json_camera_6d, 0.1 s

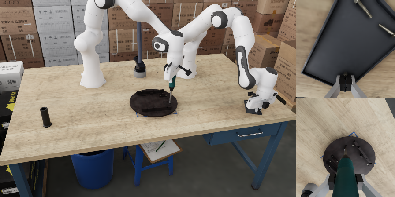R 147 -118 1541, -3 83 55, -46 48 -75, 36. L 701 72 1643, -4 83 55, 92 -19 35, 2. Camera 961, 4 -83 -56
{"right": {"position": [0.147, -0.118, 1.541], "rotation": [0.890, 0.275, -0.365, -0.456, 0.480, -0.749], "gripper": 0.036}, "left": {"position": [0.701, 0.072, 1.643], "rotation": [-0.395, -0.522, 0.756, 0.918, -0.188, 0.350], "gripper": 0.002}}

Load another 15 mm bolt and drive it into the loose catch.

{"right": {"position": [0.145, -0.112, 1.546], "rotation": [0.889, 0.281, -0.361, -0.456, 0.482, -0.748], "gripper": 0.027}, "left": {"position": [0.701, 0.072, 1.643], "rotation": [-0.395, -0.522, 0.756, 0.918, -0.188, 0.350], "gripper": 0.000}}
